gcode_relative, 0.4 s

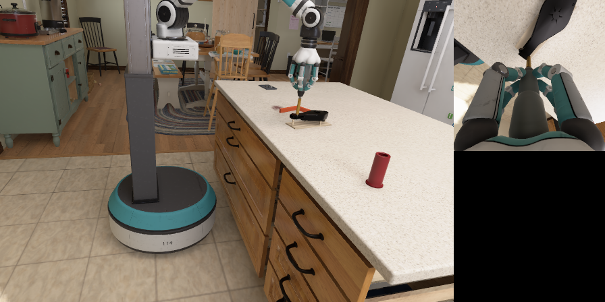R 535 -419 936, 0 -2 -100, -7 -100 2, 23, tips 0 -23 146, 21 -7 146, 11 14 146, -9 14 146, -18 -6 146. Base. Camera -64 -1516 1184, 25 88 -41, 97 -24 6

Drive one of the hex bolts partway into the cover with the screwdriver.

G91 G1 X0.4 Y-1.0 Z-3.4 A0.0 B0.0 C0.0 S8.4
M100 (thumb) -3.0 0.5 0.1
M100 (index) 7.3 2.9 7.2
M100 (middle) -1.8 4.5 2.2
M100 (ring) 4.1 -6.5 -8.5
M100 (little) -6.0 1.9 9.0
